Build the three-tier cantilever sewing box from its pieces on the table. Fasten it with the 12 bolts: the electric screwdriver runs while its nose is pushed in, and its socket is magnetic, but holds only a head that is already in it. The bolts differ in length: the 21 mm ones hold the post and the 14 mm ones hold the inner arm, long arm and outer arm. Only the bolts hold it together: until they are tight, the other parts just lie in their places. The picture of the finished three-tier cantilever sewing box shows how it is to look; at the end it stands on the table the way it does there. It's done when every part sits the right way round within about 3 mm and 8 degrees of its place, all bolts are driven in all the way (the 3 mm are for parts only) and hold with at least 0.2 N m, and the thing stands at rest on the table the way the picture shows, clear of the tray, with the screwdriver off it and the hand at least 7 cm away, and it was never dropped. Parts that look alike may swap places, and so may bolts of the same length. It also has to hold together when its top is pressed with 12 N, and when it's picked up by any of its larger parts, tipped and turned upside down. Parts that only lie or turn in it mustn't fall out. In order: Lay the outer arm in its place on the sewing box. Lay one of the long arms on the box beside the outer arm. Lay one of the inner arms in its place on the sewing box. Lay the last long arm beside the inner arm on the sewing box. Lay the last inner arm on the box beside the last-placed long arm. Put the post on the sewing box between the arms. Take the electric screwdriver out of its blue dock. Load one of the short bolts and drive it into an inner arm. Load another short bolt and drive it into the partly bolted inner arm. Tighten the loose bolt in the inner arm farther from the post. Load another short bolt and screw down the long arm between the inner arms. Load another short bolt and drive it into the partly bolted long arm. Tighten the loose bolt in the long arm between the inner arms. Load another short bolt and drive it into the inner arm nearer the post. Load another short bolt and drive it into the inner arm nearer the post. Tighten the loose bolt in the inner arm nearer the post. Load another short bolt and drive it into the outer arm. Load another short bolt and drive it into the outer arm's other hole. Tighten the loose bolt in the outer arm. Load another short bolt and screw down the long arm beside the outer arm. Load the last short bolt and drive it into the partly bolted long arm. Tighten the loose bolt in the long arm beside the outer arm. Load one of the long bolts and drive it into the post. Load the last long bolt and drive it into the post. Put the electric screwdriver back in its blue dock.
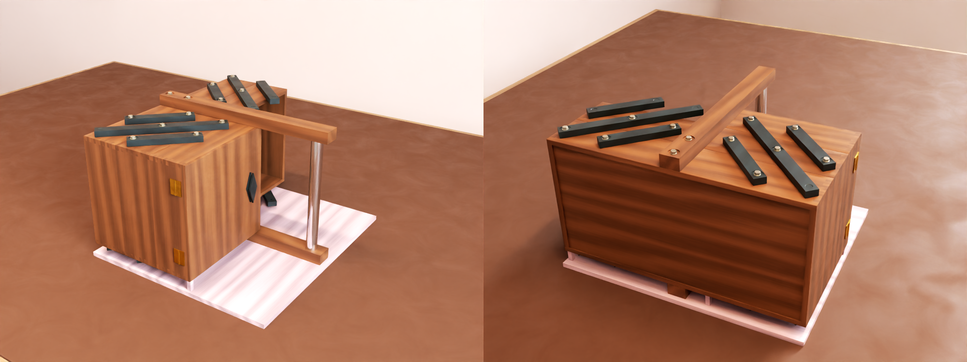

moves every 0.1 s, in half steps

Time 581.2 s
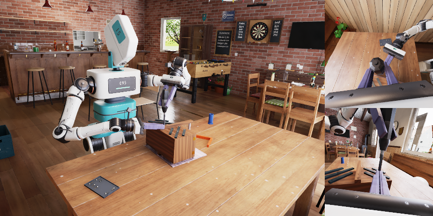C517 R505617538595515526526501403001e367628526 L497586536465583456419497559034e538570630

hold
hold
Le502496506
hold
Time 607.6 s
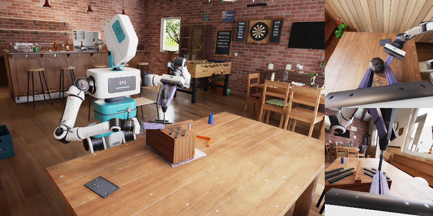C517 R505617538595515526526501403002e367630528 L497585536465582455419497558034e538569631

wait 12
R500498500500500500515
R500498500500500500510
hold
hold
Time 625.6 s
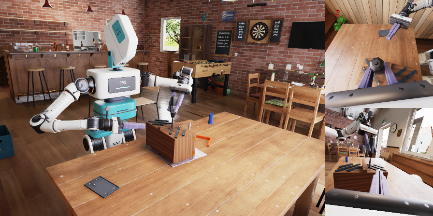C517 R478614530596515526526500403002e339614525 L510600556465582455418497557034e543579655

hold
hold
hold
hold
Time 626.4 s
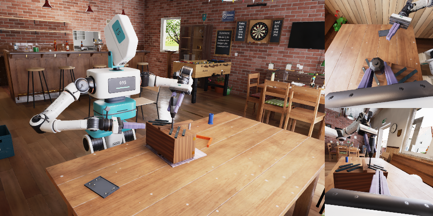C517 R478614530596515526526500403002e339614525 L510600556465582455418497558034e543579655

hold
Re506526516 Le496522490
hold
L500508500
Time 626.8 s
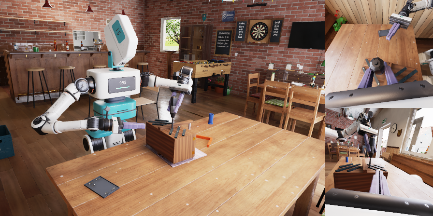C517 R478614530595515526526500403002e339617527 L510600556465582455418497558034e543581654

L500504500
L500498500
L500486498
L498478492
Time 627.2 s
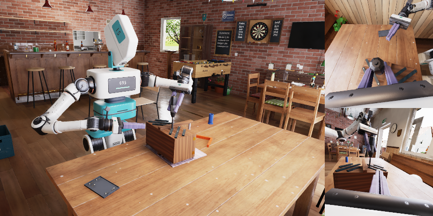C517 R479615530595515526526500403002e339617527 L510599556465582456419497558034e543581653

L495468480
L491470464
L489486444
L488496436
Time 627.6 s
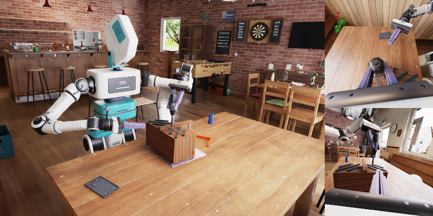C517 R479614530596515526526500403002e339617527 L509594548465582456419496558034e542578644

L488502440
L489506456
L495510476
L498510490
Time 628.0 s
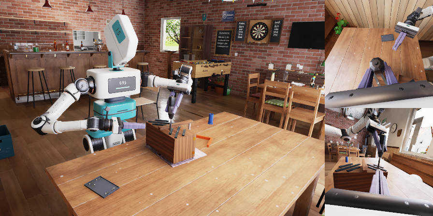C517 R478614530595515526526500403002e339617527 L507596538465582456419497558034e540578636

L500508498
L500508500
L500506500
L500506502
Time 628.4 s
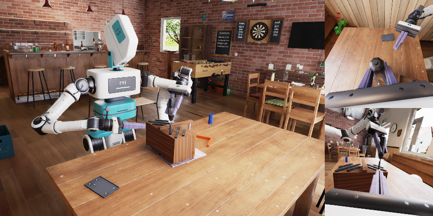C517 R479614530595515526526500403002e339617527 L507598538465582455419497558034e540579636

L498506500
L500508500
L500510500
L500510500
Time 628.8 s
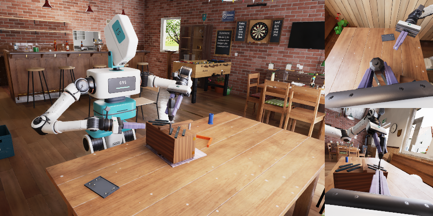C517 R478614530596515526526500403002e339617527 L507598538465582455419497558034e540579636

L500510500
L500510500
hold
L498508500
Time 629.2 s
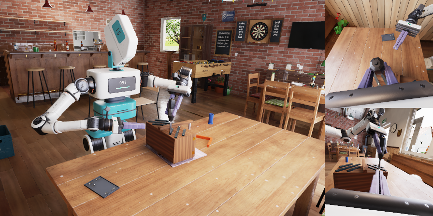C517 R478614530595515526526500403002e339617527 L507599538465582455419497558034e540579636

hold
hold
L500508500
hold
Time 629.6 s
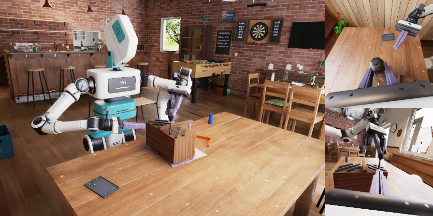C517 R478614530595515526526500403002e339617527 L506599538465582455418497558034e540579636

hold
hold
hold
L500508500
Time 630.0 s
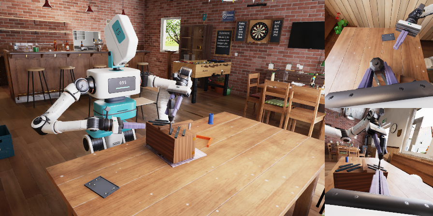C517 R478614530596515526526500403002e339617527 L507599538465582455418497558034e540579636

hold
hold
L500508500
hold
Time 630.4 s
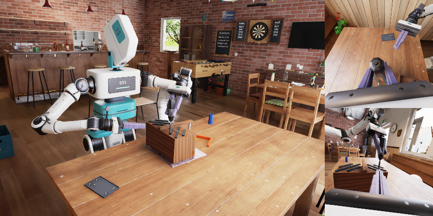C517 R478614530596515526526500403002e339617527 L507599538465582455419497558034e540579636

L498510500
hold
hold
L500508500
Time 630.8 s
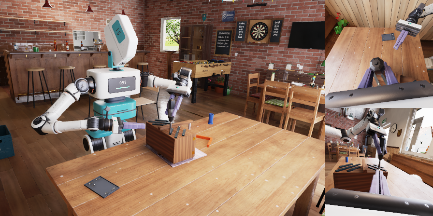C517 R478614530595515526526500403002e339617527 L506600538466582455418498558034e540580636

hold
hold
hold
hold
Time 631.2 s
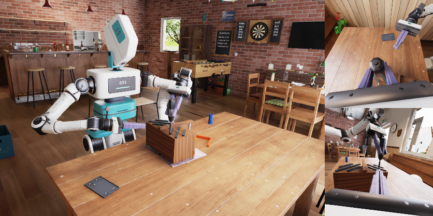C517 R478614530596515526526500403002e339617527 L507600538465582455418497558034e540580636

L500510500
hold
hold
hold
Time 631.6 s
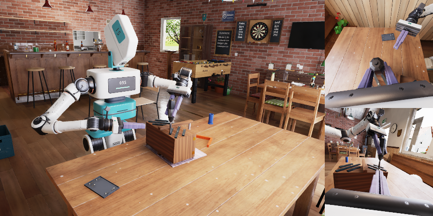C517 R478614530596515526526500403002e339617527 L507600538465582455418497558034e540580637

hold
hold
hold
L498510500
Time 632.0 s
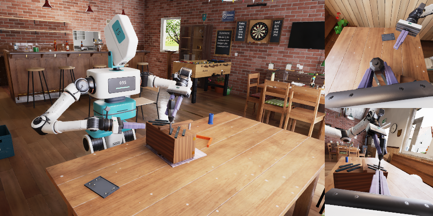C517 R478614530596515526526500403002e339617527 L507600538466582455418497557034e540580637

hold
hold
hold
hold
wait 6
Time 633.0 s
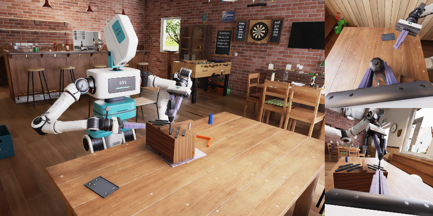C517 R478614530596515526526500403002e339617527 L507600538465582455418497558034e540580637

Le502494504
hold
hold
hold
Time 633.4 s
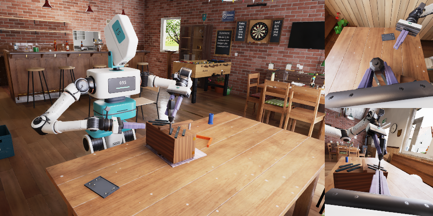C517 R478614530596515526526500403002e339617527 L506600538465582455418497558034e540579637

hold
hold
hold
hold
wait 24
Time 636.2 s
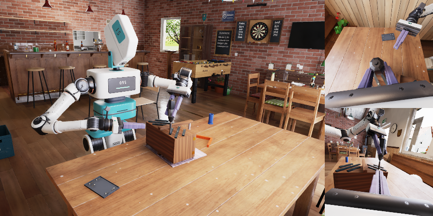C517 R478614530595515526526500403002e339617527 L506600538465582455418497558034e540579637

R508502502 L500506500
R516502504 L500504498
R530502507 L500498498
R546506509 L498490500
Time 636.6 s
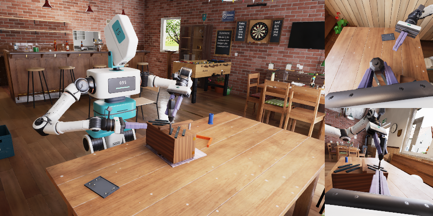C517 R482615531595514526526500404002e343618526 L507599538465582455419497558034e540578637

R560508514 L500480500
R565506520 L500462500
R563506520 L498446502
R556510517 L498444502
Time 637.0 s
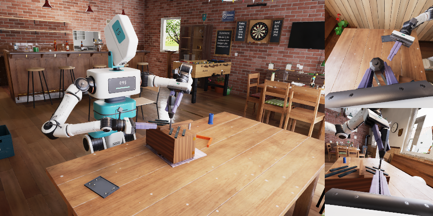C517 R496616535595514526527500404002e356621523 L506593538465582455419497558034e539575635

R546508513 L494442500
R534504509 L486444498
R522502505 L476456495
R512502502 L466470495
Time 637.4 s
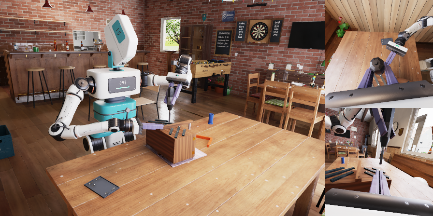C517 R504617537595514526526500404002e364623522 L504582537465582455419497558034e538568631

R506500502 L464486495
L468498495
L478504495
R500500500 L490504498
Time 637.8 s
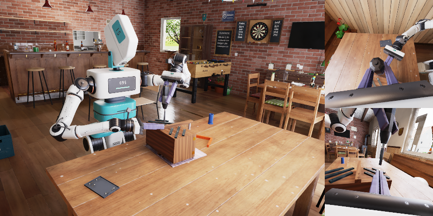C517 R505617538595514526526500404002e365624522 L497581536465582455418497558034e537567629

L496502500
hold
hold
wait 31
L500500502
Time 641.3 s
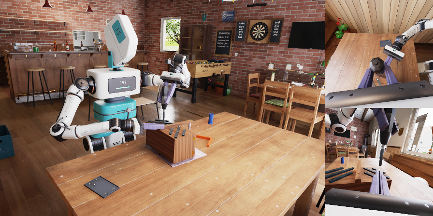C517 R505617537595514526526500404002e365624522 L496581536465582455419497558034e537568629

L500506500
L500512500
L502514500
R500498500 L502514500
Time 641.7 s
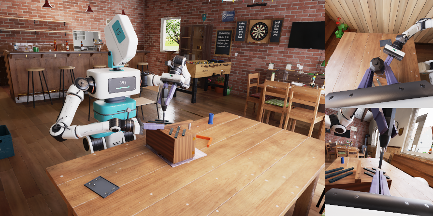C517 R505617537595514526526500404002e365624522 L497584536465582455418497558034e537569630

L500512502
L500510502
L500510502
L500512500502500498500
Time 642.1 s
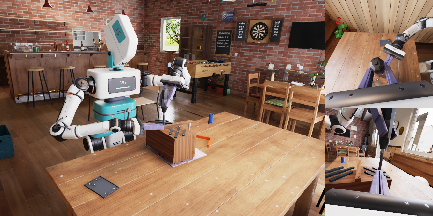C517 R505618538595516526526501404002e365623522 L497586536465582455418497558034e538571631

hold
L500508500
L500508502
L500506502
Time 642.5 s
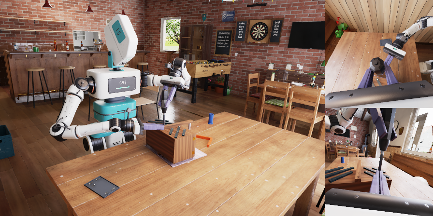C517 R505618537595515526526500404001e365623522 L497587536465582455418497558034e538571631

L500502500
L500500500
L500498500
hold
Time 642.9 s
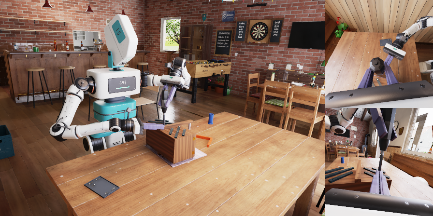C517 R505618537595515526526500403001e365623522 L497586536465582455418497558034e538570630

L500500502
hold
hold
hold
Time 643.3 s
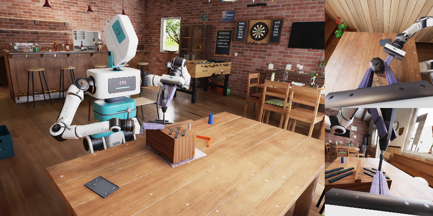C517 R505617537595515526526500404001e365623522 L497586536465582455418497558034e538570630

Le502494504
hold
hold
hold
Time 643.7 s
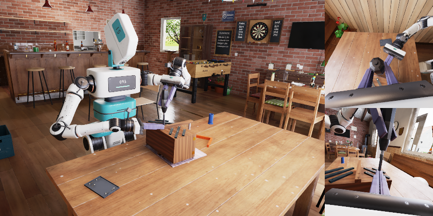C517 R505618537595515526526500404001e365622523 L497586536465582455418497558034e538570631

hold
hold
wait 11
R500498500500500500514
R500498500500500500511
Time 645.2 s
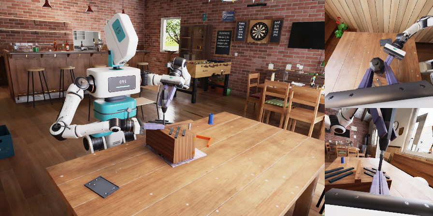C517 R505618537595515526526500404001e365622523 L497586536465582455418497558034e538569631

hold
R498498500
hold
R496502500
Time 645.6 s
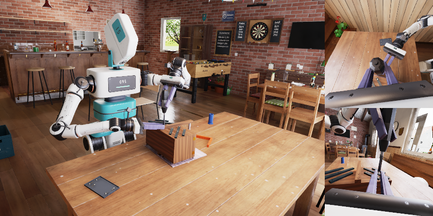C517 R505617537595515526526500404012e365622523 L497586536466583456418497558034e538569630

R490500498
R476498495
R462498489 L502494504
R449506479496500504500 L500488510
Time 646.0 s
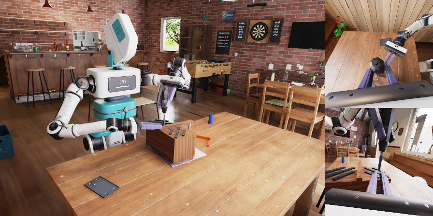C517 R500617536595515526526500403012e360621523 L497586536466583456418497558034e538569631

R439512466490500510503 L501486522
R439524456484500518500 L505486540
R445534447477498523500 L508490560
R450542437471496529500 L510498580
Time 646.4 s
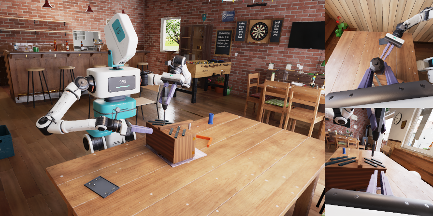C517 R487622526593529523527492404015e349613520 L498584544466583455418497558034e540569638

R452550433467496533495 L512502592
R452554433467496535500 L510506592
R452556433469494535500 L508510584
R450556431469494537500 L506520568
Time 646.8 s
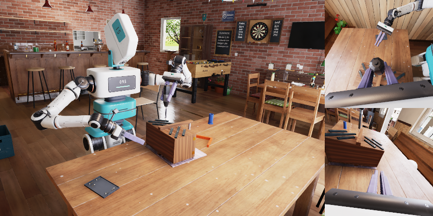C517 R477633512581556516534477409010e346604516 L500586564466583455418498557034e543572656

R450552433469492537500 L507526548
R448550433471490537500 L505532528
R448550433473488537500 L502530512
R448548433473486539500 L500522504
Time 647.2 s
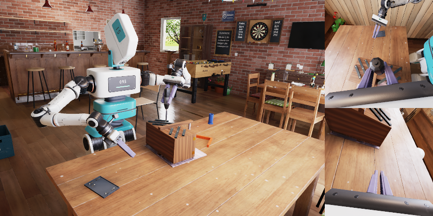C517 R466644497562579506549469418010e349600513 L501592571466583455418497558034e543576665

R446548431475486539500 L500514502
R444546430477486539500
R446546431477486539500 L500500500
R450544431479484539500
